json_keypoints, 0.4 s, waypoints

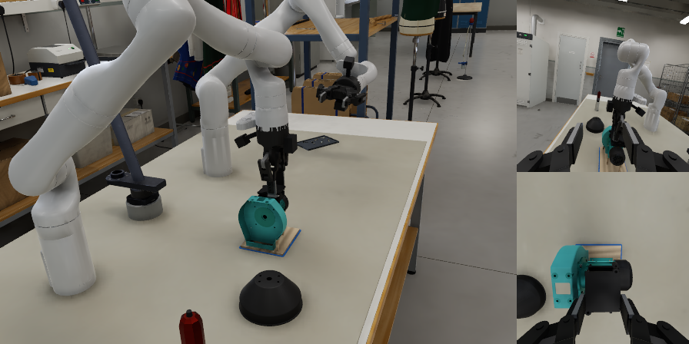R 420 4 158, 2 0 -100, -2 100 0, 46. L 495 240 304, 1 -100 0, -99 0 16, 54. Camera 821 -890 605, -41 82 -39, 90 42 -6
{"right": {"points": [418.1, 4.4, 277.8, 420.7, -28.8, 158.0, 419.6, 36.7, 157.7]}, "left": {"points": [494.1, 359.9, 303.8, 458.2, 239.7, 310.2, 531.2, 240.0, 298.3]}}

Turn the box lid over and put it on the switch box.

{"right": {"points": [417.2, 3.9, 270.1, 417.8, -24.5, 150.2, 417.1, 31.5, 150.0]}, "left": {"points": [494.9, 360.0, 303.5, 458.1, 240.1, 310.6, 531.0, 239.9, 297.8]}}
